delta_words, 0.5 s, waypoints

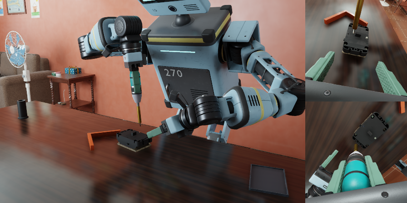R -57 192 933, 11 99 -8, -21 11 97, 35. L 24 325 878, -62 51 59, 69 0 73, 82. Base. Camera 414, 0 25 97, 100 1 0

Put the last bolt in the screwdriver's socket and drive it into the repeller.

R left 36 down 30 away 11 tipaway 5 cw 2 tipleft 5 close 35 L left 52 down 29 away 48 tipaway 0 open 9
